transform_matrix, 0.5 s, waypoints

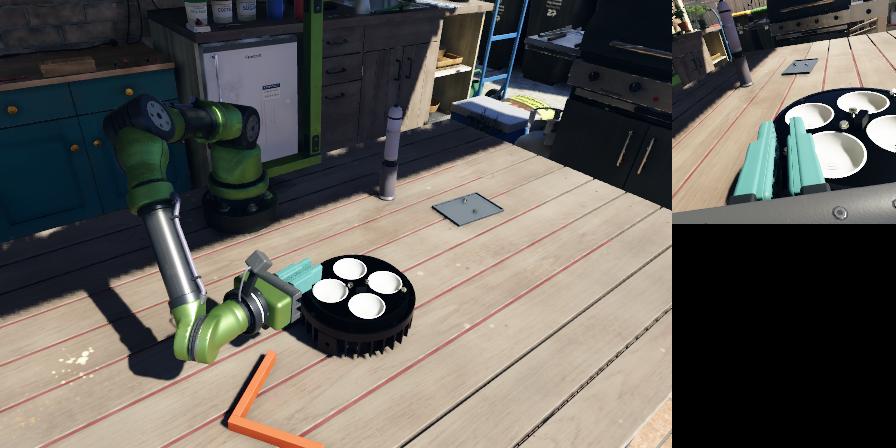R 363 -55 100, -26 96 -10, 97 26 0, 12. Camera 861 -393 590, -66 51 -55, 59 80 4
matrix: -0.028 0.966 -0.257 0.363 0.100 0.258 0.961 -0.055 0.995 0.001 -0.103 0.100; gripper: 0.012

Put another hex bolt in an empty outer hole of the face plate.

matrix: 0.002 0.946 -0.323 0.371 0.173 0.318 0.932 -0.040 0.985 -0.057 -0.163 0.207
